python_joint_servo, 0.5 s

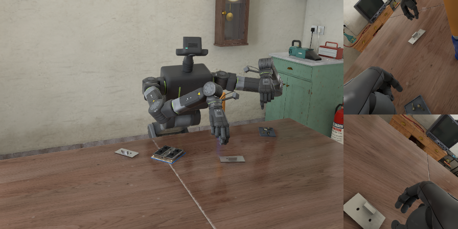R joints 97 9 -52 67 34 -95 47, 717 -66 102, -1 0 -100, 99 -14 -1, 21, tips 15 30 123, 23 67 125, 6 66 124, -10 40 64, -21 39 58. L joints 86 65 -33 119 86 -92 19, 485 275 154, 0 0 -100, -88 47 0, 30, tips 15 -16 124, 15 -77 126, 6 -44 74, -10 -40 66, -22 -40 60. Torso joints 108. Base. Camera 1877 -649 671, -90 28 -33, 30 95 -2
right.servo_j([1.695, 0.150, -0.899, 1.169, 0.589, -1.664, 0.828])
right.gripper.move(0.021)
right.move_thumb(0.015, 0.030, 0.123)
right.move_index(0.023, 0.067, 0.125)
right.move_middle(0.006, 0.066, 0.124)
right.move_ring(-0.010, 0.040, 0.064)
right.move_little(-0.021, 0.039, 0.058)
left.servo_j([1.496, 1.140, -0.583, 2.077, 1.506, -1.607, 0.340])
left.gripper.move(0.030)
left.move_thumb(0.015, -0.016, 0.124)
left.move_index(0.015, -0.077, 0.126)
left.move_middle(0.006, -0.044, 0.074)
left.move_ring(-0.010, -0.040, 0.066)
left.move_little(-0.022, -0.040, 0.060)
torso.move(0.108)
base.move(0.000, 0.000, 0.000)

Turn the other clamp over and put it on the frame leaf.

right.servo_j([1.785, -0.052, -0.972, 0.854, 0.513, -1.616, 0.978])
right.gripper.move(0.028)
right.move_thumb(0.015, 0.025, 0.125)
right.move_index(0.023, 0.068, 0.126)
right.move_middle(0.006, 0.069, 0.125)
right.move_ring(-0.009, 0.040, 0.065)
right.move_little(-0.021, 0.039, 0.060)
left.servo_j([1.495, 1.139, -0.584, 2.078, 1.505, -1.605, 0.342])
left.move_index(0.016, -0.078, 0.126)
left.move_ring(-0.010, -0.040, 0.065)
